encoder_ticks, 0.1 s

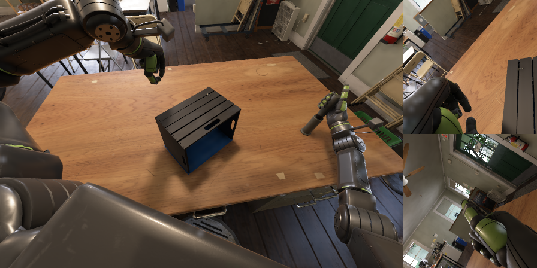R joints 40 19 -7 47 133 -33 -17, 721 -257 197, 49 85 20, 86 -50 4, 0, tips 67 95 79, 22 46 82, 5 41 77, -11 38 73, -30 50 77. L joints 108 71 -84 126 74 -88 63, 433 290 318, 1 -1 -100, -99 -17 -1, 2, tips 18 -35 106, 18 -60 108, 6 -44 74, -10 -40 66, -21 -39 59. Torso joints 395. Base. Camera 91 26 594, 56 20 -81, 35 -94 0
2503,2265,1972,2581,3561,1670,1851,0,67,95,79,22,46,82,5,41,77,-11,38,73,-30,50,77,3277,2861,1088,3477,2895,1050,2767,2,18,-35,106,18,-60,108,6,-44,74,-10,-40,66,-21,-39,59,395,0,0,2048

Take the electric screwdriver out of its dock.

2497,2264,1982,2608,3560,1668,1836,0,64,95,80,22,45,79,5,42,73,-11,39,70,-29,50,76,3277,2861,1088,3477,2895,1050,2767,2,18,-35,107,18,-59,108,6,-44,74,-10,-40,66,-21,-39,59,395,0,0,2048
